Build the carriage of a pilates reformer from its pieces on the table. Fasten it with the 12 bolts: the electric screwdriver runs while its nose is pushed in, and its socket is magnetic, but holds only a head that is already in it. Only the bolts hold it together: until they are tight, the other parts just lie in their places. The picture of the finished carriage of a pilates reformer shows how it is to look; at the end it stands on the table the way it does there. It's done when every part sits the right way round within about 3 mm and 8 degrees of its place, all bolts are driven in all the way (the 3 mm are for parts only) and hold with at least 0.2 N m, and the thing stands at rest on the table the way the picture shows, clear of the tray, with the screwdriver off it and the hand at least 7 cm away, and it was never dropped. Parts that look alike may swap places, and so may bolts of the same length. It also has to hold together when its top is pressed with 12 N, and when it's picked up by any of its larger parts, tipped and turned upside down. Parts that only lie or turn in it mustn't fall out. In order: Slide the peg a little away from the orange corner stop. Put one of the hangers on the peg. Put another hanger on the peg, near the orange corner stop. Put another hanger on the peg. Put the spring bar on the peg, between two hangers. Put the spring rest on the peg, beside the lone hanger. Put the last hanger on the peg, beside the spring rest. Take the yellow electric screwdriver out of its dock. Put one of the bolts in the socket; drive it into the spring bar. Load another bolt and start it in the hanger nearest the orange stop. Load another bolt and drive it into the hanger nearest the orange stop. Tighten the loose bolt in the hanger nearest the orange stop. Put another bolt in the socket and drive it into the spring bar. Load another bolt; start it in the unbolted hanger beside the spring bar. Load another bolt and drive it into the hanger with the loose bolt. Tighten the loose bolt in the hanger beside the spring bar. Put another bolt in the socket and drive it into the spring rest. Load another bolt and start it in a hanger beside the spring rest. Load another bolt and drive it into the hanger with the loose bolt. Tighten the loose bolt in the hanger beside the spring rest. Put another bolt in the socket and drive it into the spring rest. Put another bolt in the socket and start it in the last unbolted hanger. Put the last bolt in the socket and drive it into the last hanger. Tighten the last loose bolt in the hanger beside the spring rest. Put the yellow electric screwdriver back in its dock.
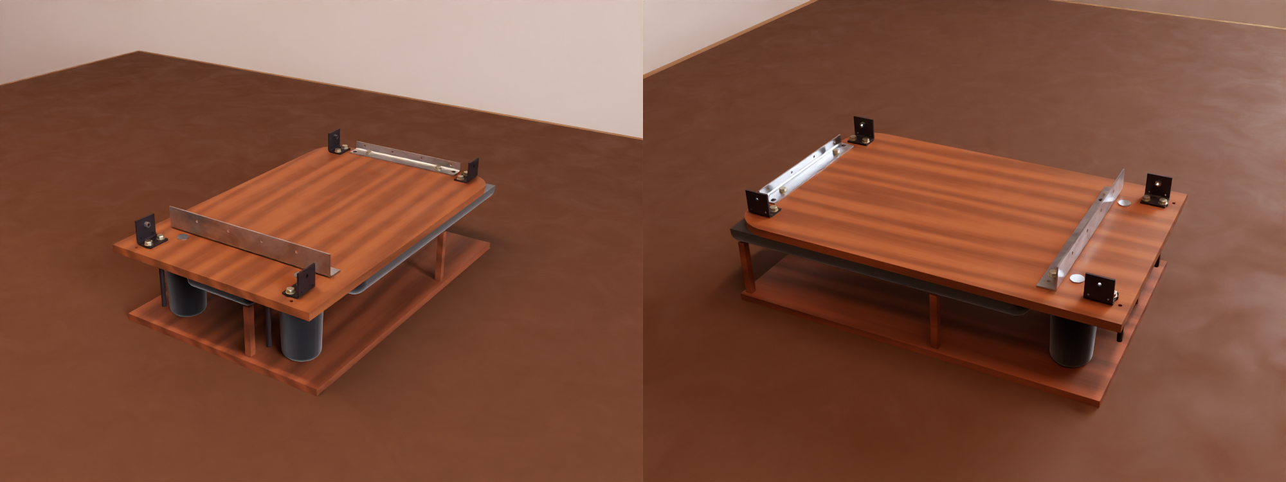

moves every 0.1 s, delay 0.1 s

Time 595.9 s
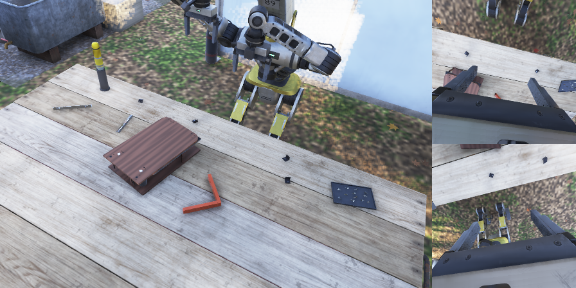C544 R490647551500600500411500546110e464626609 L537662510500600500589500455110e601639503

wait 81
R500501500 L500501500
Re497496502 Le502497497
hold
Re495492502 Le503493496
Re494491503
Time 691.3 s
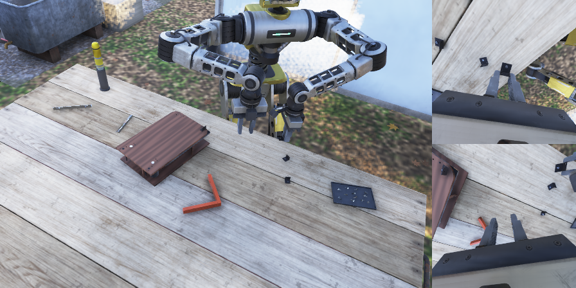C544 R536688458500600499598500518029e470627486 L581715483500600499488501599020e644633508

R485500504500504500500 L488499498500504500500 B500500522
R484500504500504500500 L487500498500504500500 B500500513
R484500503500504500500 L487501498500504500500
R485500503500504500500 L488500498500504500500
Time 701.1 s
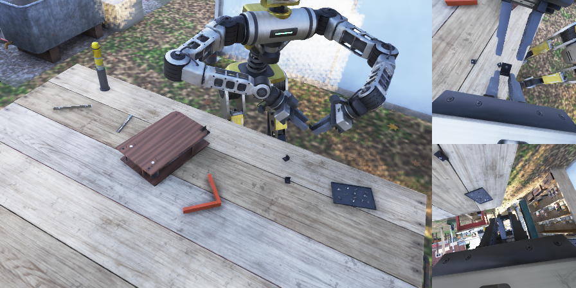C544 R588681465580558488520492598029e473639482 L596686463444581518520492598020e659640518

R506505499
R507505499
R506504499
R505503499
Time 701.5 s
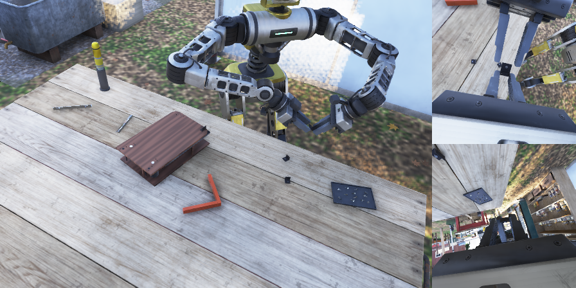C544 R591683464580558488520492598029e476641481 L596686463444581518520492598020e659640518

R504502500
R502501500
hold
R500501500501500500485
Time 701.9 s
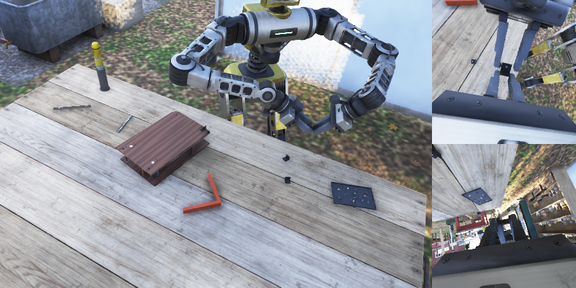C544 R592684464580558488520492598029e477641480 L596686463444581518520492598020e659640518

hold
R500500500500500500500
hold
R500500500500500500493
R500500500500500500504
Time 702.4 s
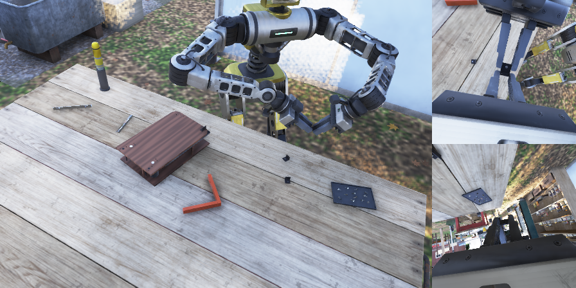C544 R592684464580558488520492598019e477641480 L596686463444581518520492598020e659640518

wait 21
L500500500500500500515
L500500500500500500510
hold
hold
hold
hold
L501499500
L505494499
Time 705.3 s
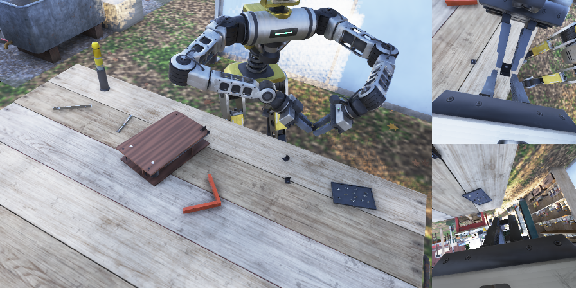C544 R592684464580558488520492598019e477641480 L596686463444581518520492598030e659640518

L510487497
L512484496
R499500500 L511485497500499499500
R494501498504503501500 L505498500501497495500
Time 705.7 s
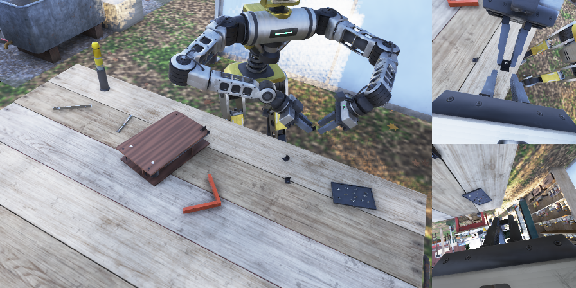C544 R592684464580558488520492598019e477641480 L600681462444581518520491598030e660637519

R487502497509507501500 L497515504502494491500
R478503494514511502500 L489530509502489485500
R471504493519514503500 L486539512501485480500
R467504493521516504500 L486543513500483479500
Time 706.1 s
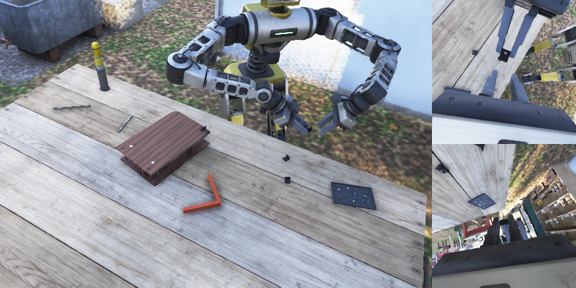C544 R586685463578561488530480593019e473641482 L599687464454588515508487599030e660636518

R467503493520517504500 L487544512499482479500
R466503492519517504500 L488543513498482479500e480493489
R465504491519518504500 L489540513497482480500
R465504491519519504500 L491531510496485484500
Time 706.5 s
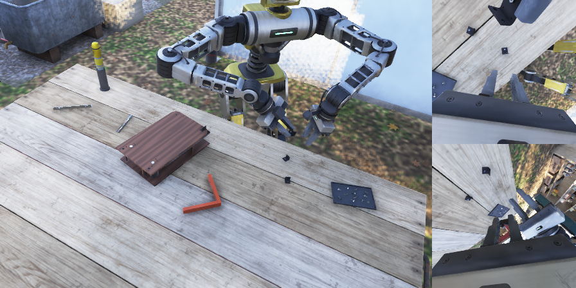C544 R570686459571570489556454569019e463638490 L592708470485599505475492596030e651634513

R465504491519519504500 L492523507496489488500
R465503491518519505500 L496511503498493493500
R465503491517519505500 L498503501
R466503492516520505500 L500500500
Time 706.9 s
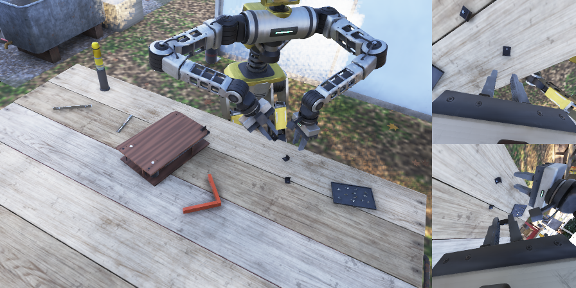C544 R554688455563577490575444535019e457637496 L589716473500600500460500592030e645634511

R466503493516521504500 L500500500
R466503494516521504500
R467503494515521505500
R468503494514521505500
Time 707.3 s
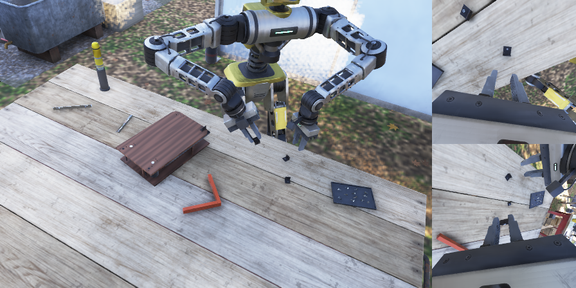C544 R539690452554583491583445495019e452636501 L589716473500600500461500592030e645634511

R468502493514522505500
R466502492514522505500
R465502492513523505500
R465502493512523505500
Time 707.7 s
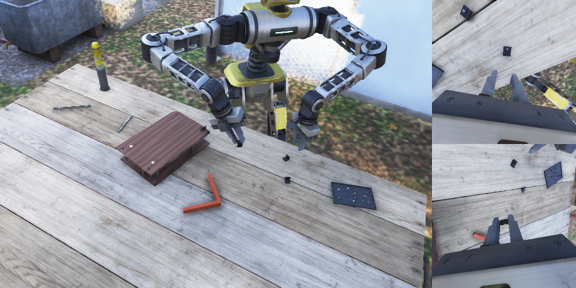C544 R524691448545589493579456457019e450636505 L589716473500600500461500592030e645634511

R466501493511523505500
R466502492511523505500
R467503491511524506500
R465504491510524506500
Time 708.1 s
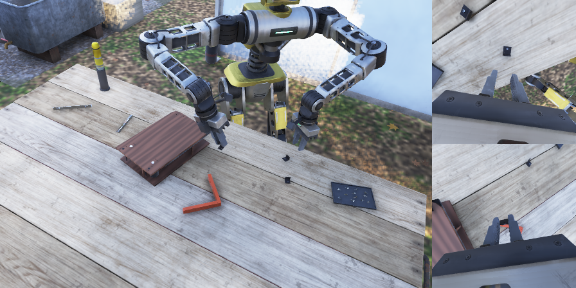C544 R509691445536593494560472425019e449636507 L589716473500600500461500592030e645634511

R464504492509524506500
R464504493508524506500
R466504493508525506500
R466503492507525505500
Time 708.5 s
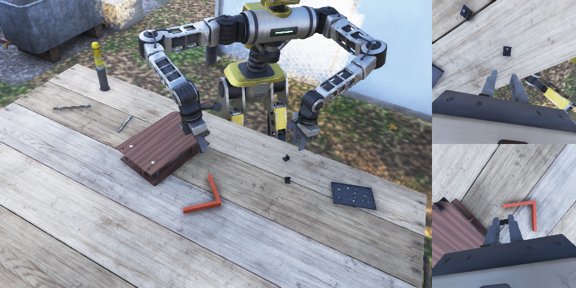C544 R493693441526596495529487405019e448636509 L589716473500600500461500592030e645634511

R465503492507525506500
R465502493506525506500
R465502493505525506500
R465501493505525506500
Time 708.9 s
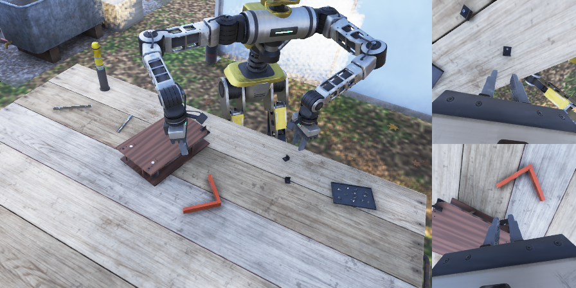C544 R478694438516599497492498400019e448636508 L589716473500600500461500592030e645634511

R466500493504525507500
R466501493503525507500
R466502493503525506500
R471506494502523506500
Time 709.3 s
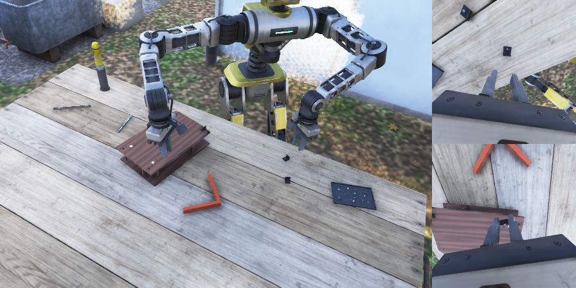C544 R463695435506600499454501411019e449636506 L589716473500600500461500592030e645634511

R478511495501518505500
R486516497500510503500
R494520499
R499518499
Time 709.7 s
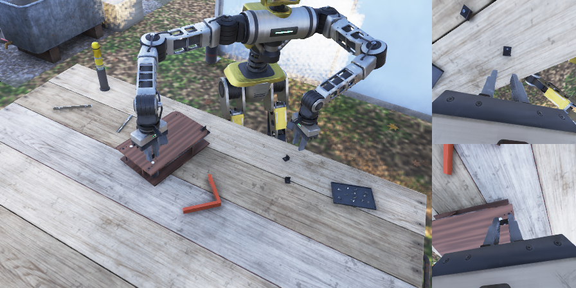C544 R454700433500600499436500423019e450637505 L589716473500600500461500592030e645634511

R500513499500500500500
R500507500
hold
hold
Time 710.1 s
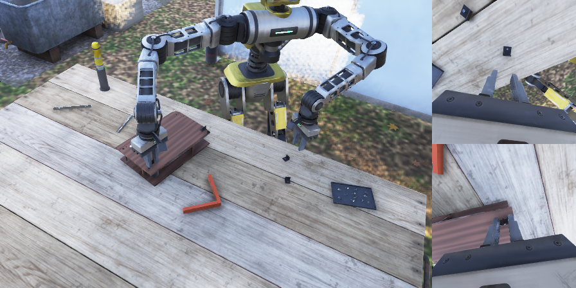C544 R454705433500600499436500424019e451638504 L589716473500600500461500592030e645634511

hold
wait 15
R500502500
R501505500
R501507499
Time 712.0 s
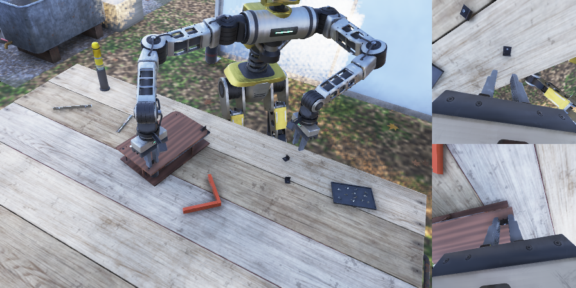C544 R454706433500600499436499423019e451638504 L589716473500600500461500592030e645634511

R500507499
R499506499
hold
R500502500
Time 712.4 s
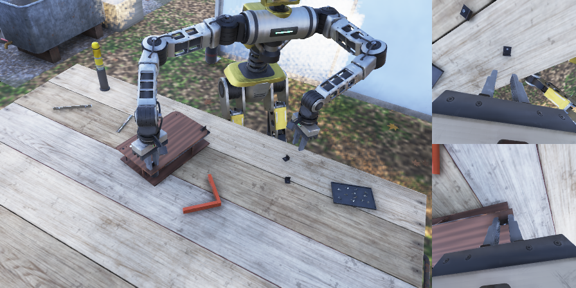C544 R454708433500600499436500423019e451639503 L589716473500600500461500592030e645634511

hold
R500502500
R500502500
hold
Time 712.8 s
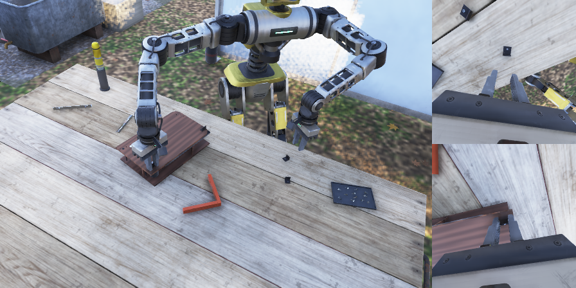C544 R454709433500600499436499423019e451639503 L589716473500600500461500592030e645634511

hold
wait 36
R500499500
R500498500
R500498500
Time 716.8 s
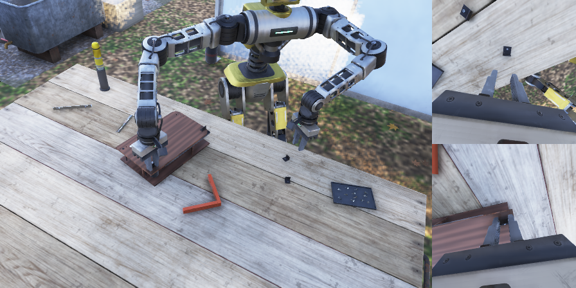C544 R454709433500600499436500423019e451639503 L589716473500600500461500592030e645634511

hold
hold
R500501500
R500502500
R499502500
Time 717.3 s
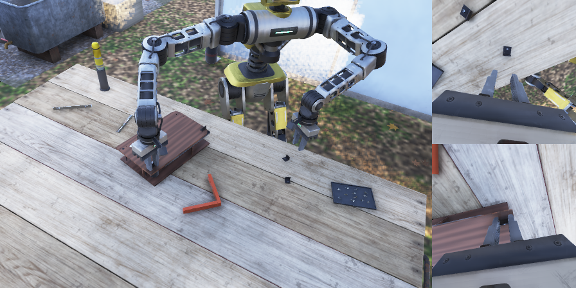C544 R454709433500600499436499423019e451639503 L589716473500600500461500592030e645634511

R499502500
hold
R500502500
hold
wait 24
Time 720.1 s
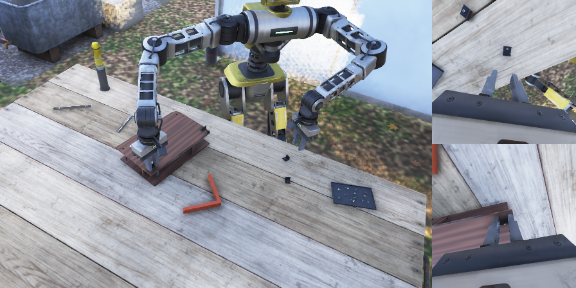C544 R454709433500600499436499423019e451639503 L589716473500600500461500592030e645634511

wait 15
R500502500500500500514
R500502500500500500507
hold
hold
hold
hold
hold
hold
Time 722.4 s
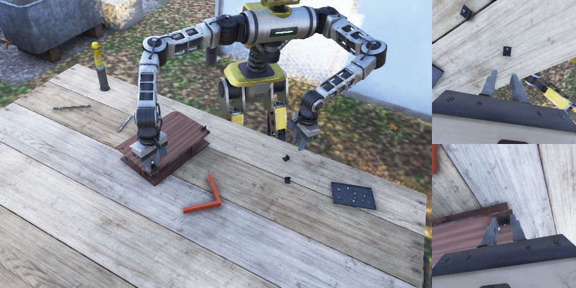C544 R454710433500600499436499423026e451639503 L589716473500600500461500592030e645634511

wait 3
R500497500
R500495500
R500492499
R500490499
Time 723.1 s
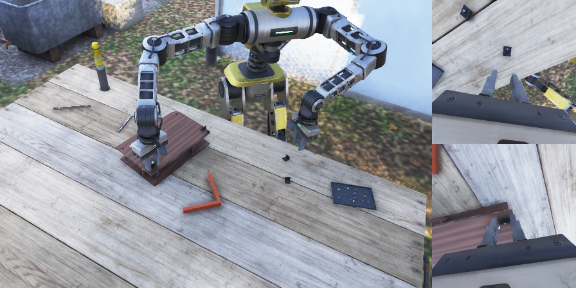C544 R454708433500600499436499423026e451639503 L589716473500600500461500592030e645634511

R500489500
R500490500
R500491500
R501493500
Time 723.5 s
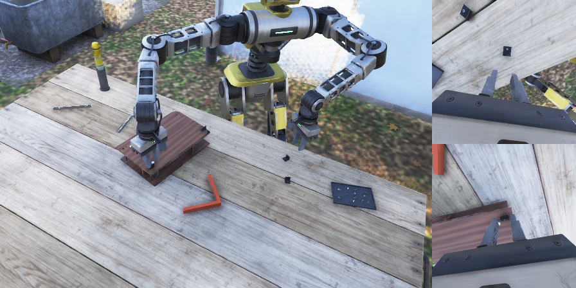C544 R454703432500600499436499424026e451638504 L589716473500600500461500592030e645634511

hold
R500499500
hold
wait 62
L498503499500499500500
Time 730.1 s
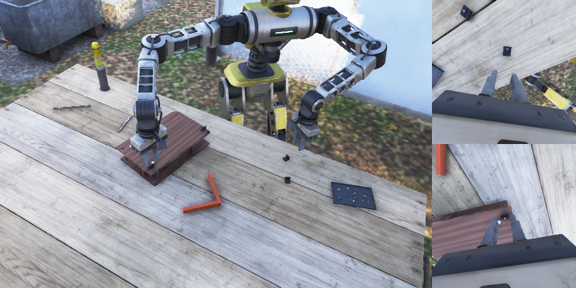C544 R454702433500600499436499423026e451638504 L589716473500600500461500592030e645634511

L489513495500492500500
L482521491500487500500
L487515493500491500500
L496504498
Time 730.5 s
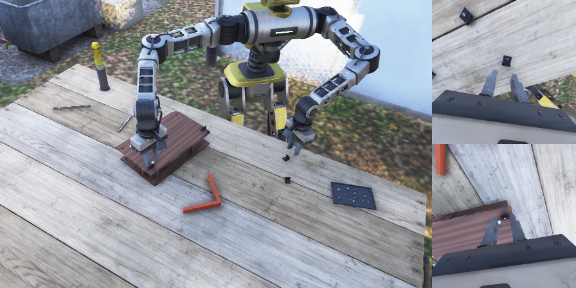C544 R454702432500600499436499424026e451638504 L584723470500600500449500586030e638639509

hold
hold
hold
hold
L500500500
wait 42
L499502500
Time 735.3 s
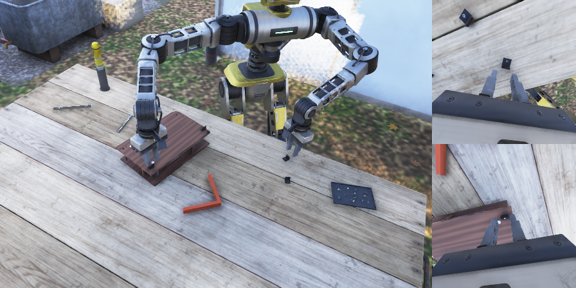C544 R454702433500600499436499423026e451638504 L584722470500600500449500586030e639639509

L499504500
L499507500
L499509500499499500500
L499510500
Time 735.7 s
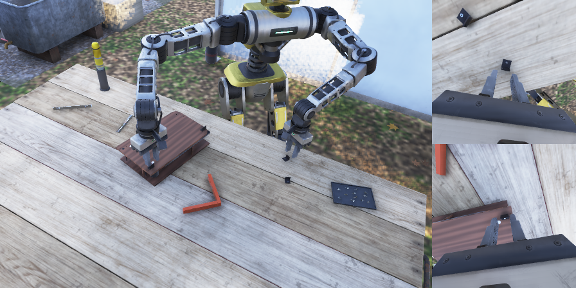C544 R454702433500600499436499423026e451638504 L584725470500600499448500586030e638641509

L499509501
L499507501
L499505500
L500504500
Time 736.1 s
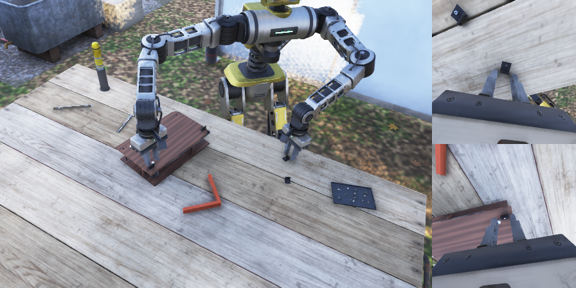C544 R454702433500600499436499423026e451637504 L583728470500600499448501586030e637643509

L500503500
hold
hold
hold
L500500500500500501484
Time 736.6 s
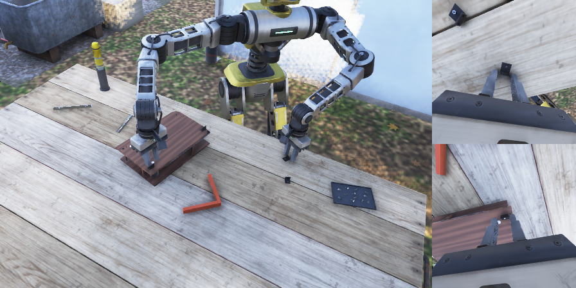C544 R454702433500600499436499423026e451638504 L583729470500600499448501586030e637643509

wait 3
L500500500500500500492
hold
hold
L500497500
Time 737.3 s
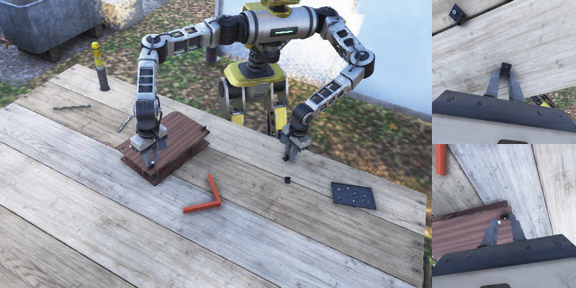C544 R454702433500600499436499423026e451638504 L583729470499600499448500586020e637643509

L499493500
L500488500
L500485500
L499483500
